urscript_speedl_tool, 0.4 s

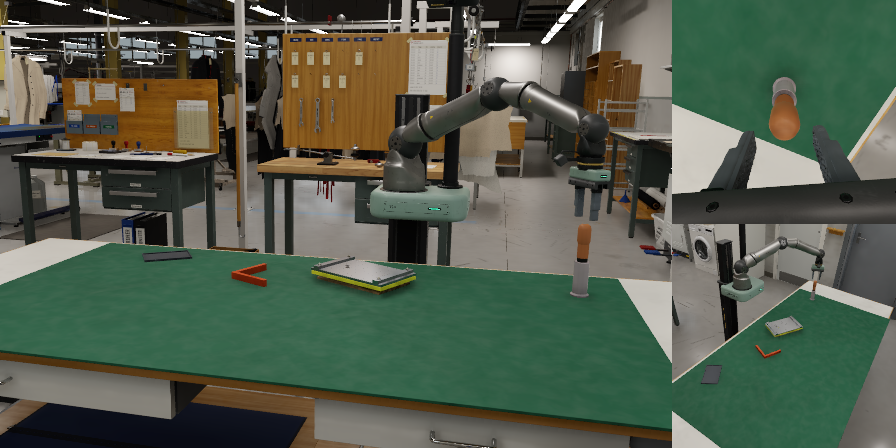R 664 308 1721, 0 100 0, -28 0 96, 52. Base. Camera 532, 0 20 98, 100 -1 0

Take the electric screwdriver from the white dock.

speedl(in_tool([-0.002, 0.001, 0.121, 0.01, -0.01, 0.00]), a=5)
rq_move(134)
set_base([0.000, 0.000, 0.000])
